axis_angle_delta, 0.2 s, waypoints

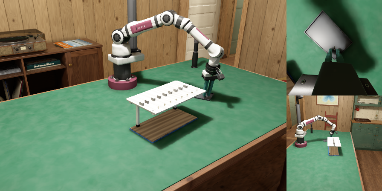R 415 265 26, -19 8 -98, 38 92 0, 13. Camera 1231 -710 570, -75 52 -41, 57 82 0

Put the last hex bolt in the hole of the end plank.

position: -0.1 0.1 -0.3; rotation: -0.03 -0.61 -0.79 0.1
